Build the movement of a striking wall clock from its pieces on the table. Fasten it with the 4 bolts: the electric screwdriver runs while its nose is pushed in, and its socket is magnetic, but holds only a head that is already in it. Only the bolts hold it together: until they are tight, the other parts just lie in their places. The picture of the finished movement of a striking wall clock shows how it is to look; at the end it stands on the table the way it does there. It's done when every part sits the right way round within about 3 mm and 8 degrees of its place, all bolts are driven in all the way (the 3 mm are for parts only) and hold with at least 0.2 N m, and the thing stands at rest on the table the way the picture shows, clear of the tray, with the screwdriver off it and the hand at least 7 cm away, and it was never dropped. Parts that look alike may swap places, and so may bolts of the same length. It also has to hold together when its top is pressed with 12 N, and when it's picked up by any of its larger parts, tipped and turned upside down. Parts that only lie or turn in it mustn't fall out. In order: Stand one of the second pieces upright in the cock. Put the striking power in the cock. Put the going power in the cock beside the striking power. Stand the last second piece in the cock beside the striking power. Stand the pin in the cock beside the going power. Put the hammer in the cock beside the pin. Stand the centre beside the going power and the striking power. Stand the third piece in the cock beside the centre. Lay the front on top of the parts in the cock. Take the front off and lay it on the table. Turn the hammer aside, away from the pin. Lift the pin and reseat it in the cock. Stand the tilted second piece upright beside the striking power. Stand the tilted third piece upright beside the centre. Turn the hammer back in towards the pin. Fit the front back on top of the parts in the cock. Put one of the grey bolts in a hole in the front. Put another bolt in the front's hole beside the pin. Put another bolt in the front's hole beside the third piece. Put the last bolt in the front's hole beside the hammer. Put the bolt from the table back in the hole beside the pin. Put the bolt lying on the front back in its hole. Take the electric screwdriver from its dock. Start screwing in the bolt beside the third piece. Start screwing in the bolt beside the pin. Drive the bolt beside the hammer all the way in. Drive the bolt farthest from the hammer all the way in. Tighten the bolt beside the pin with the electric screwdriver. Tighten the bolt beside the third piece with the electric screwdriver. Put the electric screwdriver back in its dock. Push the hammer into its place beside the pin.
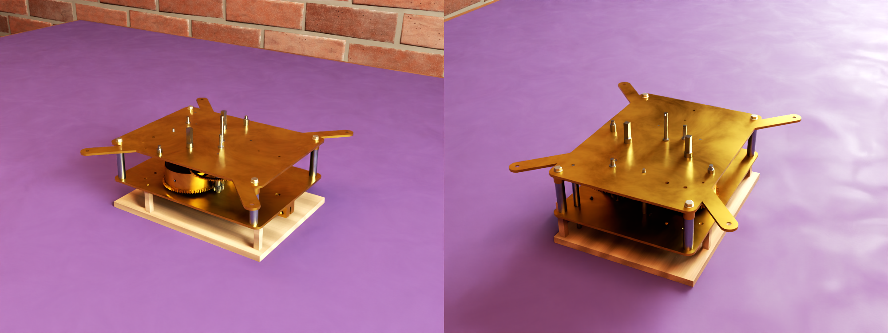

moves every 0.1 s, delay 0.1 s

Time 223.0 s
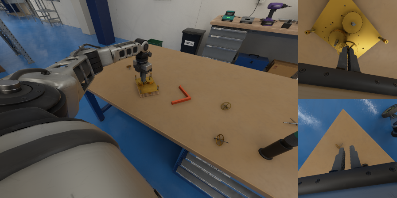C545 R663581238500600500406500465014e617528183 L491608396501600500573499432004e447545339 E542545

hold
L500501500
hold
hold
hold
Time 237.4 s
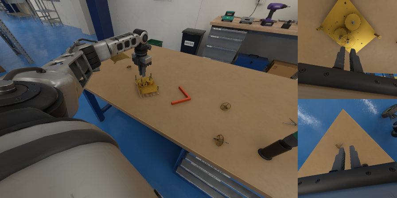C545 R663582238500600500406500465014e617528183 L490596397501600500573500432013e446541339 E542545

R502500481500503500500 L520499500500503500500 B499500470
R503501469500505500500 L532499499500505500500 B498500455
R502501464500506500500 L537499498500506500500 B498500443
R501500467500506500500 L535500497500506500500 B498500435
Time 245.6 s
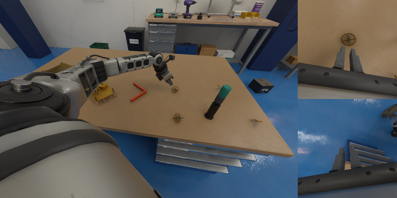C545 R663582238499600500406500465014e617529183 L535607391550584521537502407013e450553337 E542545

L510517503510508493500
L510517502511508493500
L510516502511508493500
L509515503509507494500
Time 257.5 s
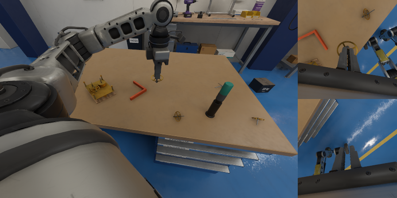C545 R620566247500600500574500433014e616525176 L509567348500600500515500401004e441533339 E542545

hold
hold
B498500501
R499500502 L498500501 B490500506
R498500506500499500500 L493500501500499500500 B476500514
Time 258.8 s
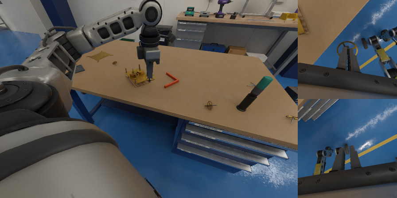C545 R618566255500600500578500437014e619525185 L501567349500600500520500402004e437533339 E542545

R503500493500502500500 L509501499500502500500 B469499519
R505501489500503500500 L513501499 B482499511
R506501488500503500500 L516501500500503501500 B496500506
R504501491 L512500500 B507500509
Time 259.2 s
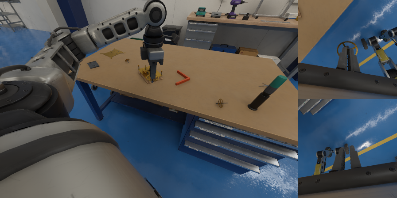C545 R619566251500600500576500434014e617525181 L505567349500600501518501402004e437533338 E542545

R501501500 L502500501 B515501520
R497500511499498500500 L490501502499498499500 B521501533
R495500519499496500500 L481501502499496499500 B527501545
R495500522500495500500 L478501502500495500500 B533501555
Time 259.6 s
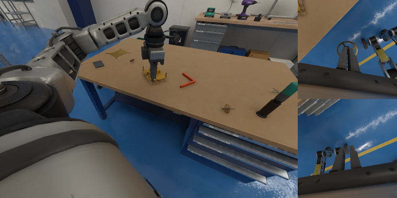C545 R618566252500600500576500436014e615525177 L504567349500600500518500402004e438534338 E542545

R496501520500495500500 L480500501500495500500 B539502563
R495500518500496500500 L482500500500496500500 B543503569
R496500515500497500500 L485500500500497500500 B545504573
R497500511500497500500 L489500500500497500500 B546504575
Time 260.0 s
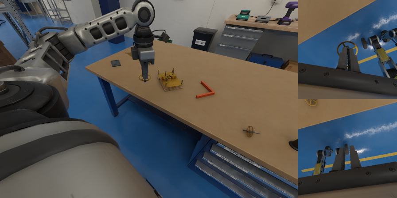C545 R616567261500600500581500441014e615525184 L495567349500600501525501403004e430533334 E542545

R498500506 L493500500 B547503576
R499500503 L497500500499499501500 B546503574
R501500499 L501500500499500501500 B543503569
R501500495500501500500 L505500500500501500500 B539502563
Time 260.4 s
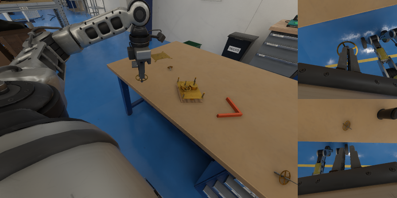C545 R616567263499600500582500442014e615525187 L493567349499600500527500404004e427532332 E542545

R502499491501502500500e499497490 L508500500501502500500 B534502555
R503500487501503500500 L512499500501503500500e511501506 B528501545
R503499484500504500500 L516499500500504500500 B521501534
R504499481500505499500 L519499499500505500500 B514500523
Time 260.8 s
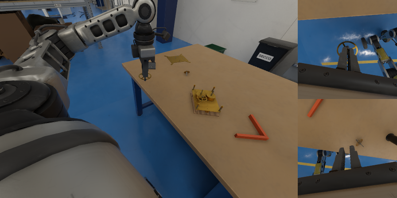C545 R617565258499600500580500440014e616523185 L497565349499600500524500403004e430532334 E542545

R505500478500505500500 L521500498500505500500 B506500510
R506500476500505500500 L523499498500505500500 B501500497
R505500475500505500500 L525499497501506500500 B499500485
R505500475500506500500 L525500497501506499500 B500500473
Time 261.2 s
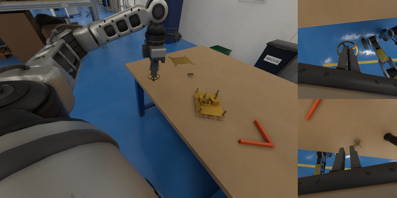C545 R619565249500600500575500434014e617524181 L507565349499600500516500401004e437532338 E542545

R505500476500506500500 L525501496500505499500 B500500462
R504500477500505500500 L524500496500505500500 B500500452
R504500478500505500500 L522500496500505500500 B500500443
R503500479500504500500 L519500496500504500500 B501500435
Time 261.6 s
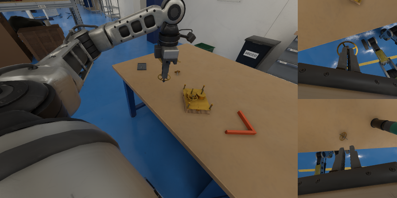C545 R621565239500600500569500428014e615525172 L518565347500600500508500400004e446533339 E542545

R502500482500504500500 L517500496500504500500 B501500429
R501500486500503500500 L514500497501503500500 B500500425
R501500490500502501500 L510500497501502500500 B500500424
R500500493 L506499498 B500500424
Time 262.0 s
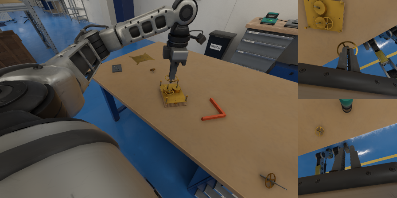C545 R622565232500600501565500424014e613526166 L524565346499600501503501400004e452533340 E542545

R500500498499501500500 B500500426
R500500502 L498500500 B500500430
R500500505500499500500 L494500501 B500500437
R499500509500497500500 L491500503500498499500 B500500445
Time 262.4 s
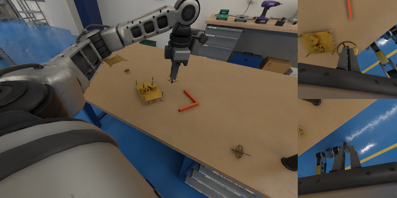C545 R622565231500600500564500423014e613526164 L525565345499600501502501400004e454533340 E542545

R498500514500497500500 L487500503499497499500 B500500454
R498500517500497500500 L484500503499496500500 B500500464
R497500519500496500500 L481500504500496500500 B500500475
R497500521500495500500 L479500504500495500500 B500500487
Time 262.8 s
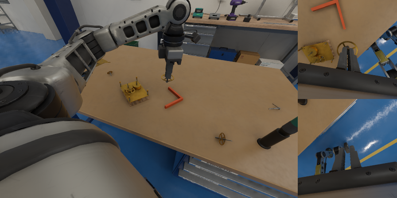C545 R621565237499600500568500427014e614525167 L519565347500600500507500400004e450533340 E542545

R496500522500495500500e506494520 L477500504500495500500
R496500520500495499500 L480500504500496500500
R498500514 L486500502500497500500
R499500507500499500500 L493501500
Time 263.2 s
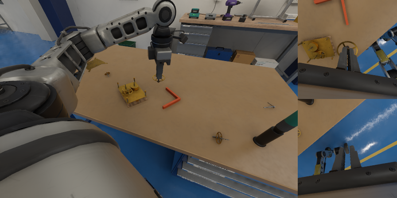C545 R620567246500600500573500432014e616525175 L510567348500600501513501401004e443533339 E542545

L498500500
hold
R500500500
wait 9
L497503506500504500500
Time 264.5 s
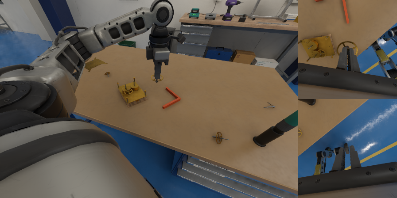C545 R620567247500600500573500432014e616525176 L509567348500600500514500401004e441533339 E542545

L493507515500511500500
L491509522500515500500
L491510525500517500500
L492510526500518500500
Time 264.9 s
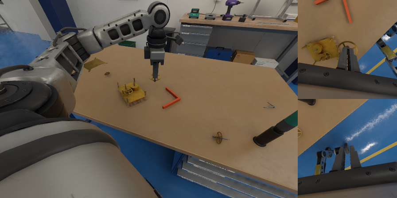C545 R620566247500600500573500432014e616525176 L507569354500600500500500400004e439534338 E542545

L492510526500518500500
L492510527501518500500
L491509527501518500500
L491508527501518500500
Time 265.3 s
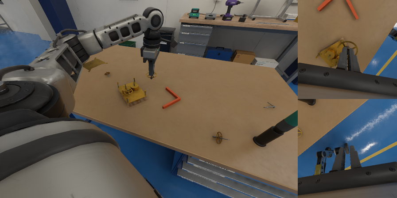C545 R620566247500600500573500432014e616525176 L503574365500600500473500404004e438535338 E542545

L491509527500518500500
L491510525500518500500
L491510523501518500500
L490510521501518500500
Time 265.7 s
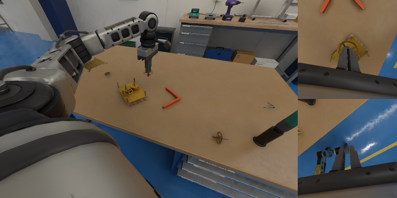C545 R620567247500600500573500432014e616525176 L499578377500600499448499414004e440536338 E542545

L489510519500518500500
L488511516500518500500
L488510513501518500500
L487510510501518500500
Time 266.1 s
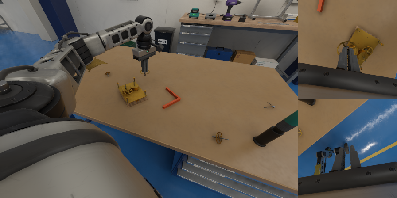C545 R620567247500600500573500432014e616525176 L494582385500600499427500432004e440537338 E542545

L486511508500517500500
L485511507500517500500
L484511506500518500500
L484511504500518500500
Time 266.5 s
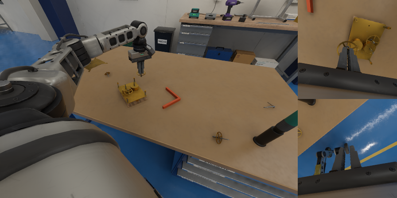C545 R620567247500600500573500432014e616525176 L488587389500600500411500453004e438538337 E542545

L484510504500518500500
L484509504500518499500
L484510504500518499500e492498497
L484511504500517500500
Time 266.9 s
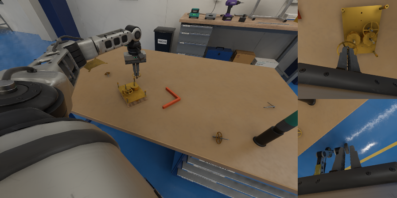C545 R620567247500600500573500432014e616525176 L481592391500600500402500480004e434538336 E542545

L485511502500517500500
L485510502501517500500
L486509503501516500500
L491506503500511500500
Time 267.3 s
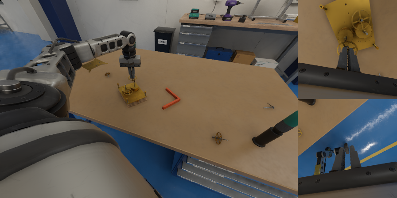C545 R620568247500600500573500432014e616525176 L474597392500600500400500506004e431539334 E542545

L496502502499505500500
L499500500
hold
hold
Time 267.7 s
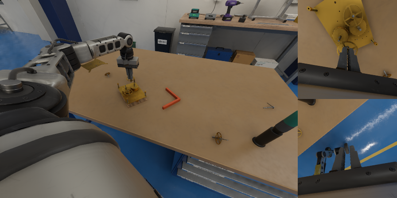C545 R620568247500600500573500432014e616525176 L472599393501600499401501516004e430540334 E542545

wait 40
L500503500
L500510500
L500516500
L501517501
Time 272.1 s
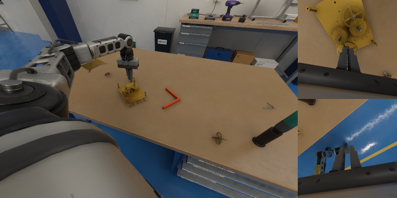C545 R620568247500600500573500432014e616525176 L472601393501600499401501516004e431540334 E542545

L501516501
L501512500
L501508500
hold
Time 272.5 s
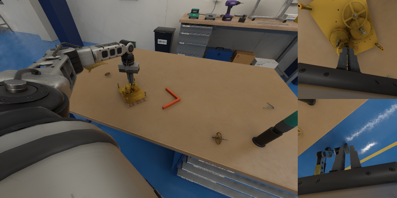C545 R620568247500600500573500432014e616525176 L472608393501600499401501516004e432542334 E542545

hold
hold
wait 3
L500501500
L500502500
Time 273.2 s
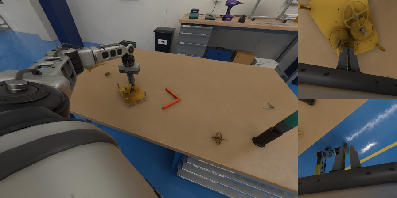C545 R620568247500600500573500432014e616525176 L472608393501600499401501516004e432543334 E542545

L500503499
hold
L500502499
hold
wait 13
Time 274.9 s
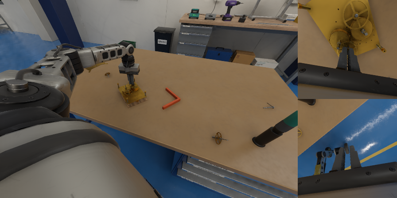C545 R620568247500600500573500432014e616525176 L472609393501600500401501516004e432543334 E542545

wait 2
L500501499
L500499499
hold
L500499500
hold
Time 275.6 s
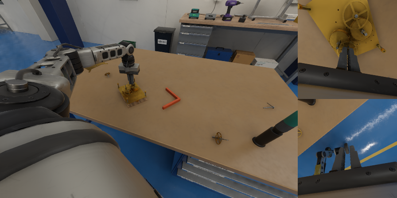C545 R620568247500600500573500432014e616525176 L472609393500600499401501516004e432543334 E542545

L500501501
L500502500
L500502500
hold
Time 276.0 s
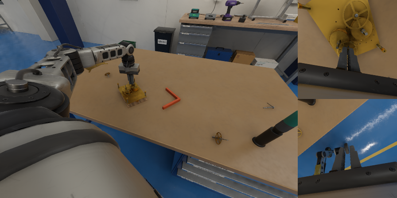C545 R620568247500600500573500432014e616525176 L472609393501600500401501516004e432543334 E542545

hold
hold
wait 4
L500499500500500500514
L500499500500500500510
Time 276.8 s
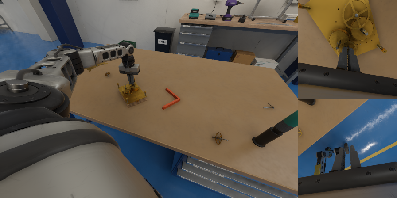C545 R620568247500600500573500432014e616525176 L472609393501600499401501516004e432543334 E542545

hold
hold
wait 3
L500495500
L500488500
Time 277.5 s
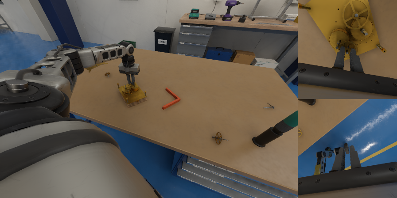C545 R620568247500600500573500432014e616525176 L472609393501600499401501516014e432543334 E542545

L500482500
L499479500
L499476500
L500474500
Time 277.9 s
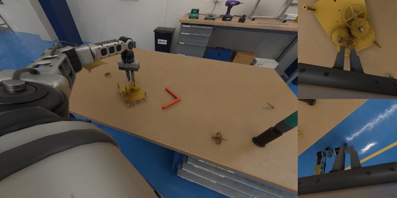C545 R620568247500600500573500432014e616525176 L472602393501600500401501516014e431541334 E542545

L500480500
L500491500
L500498500
hold
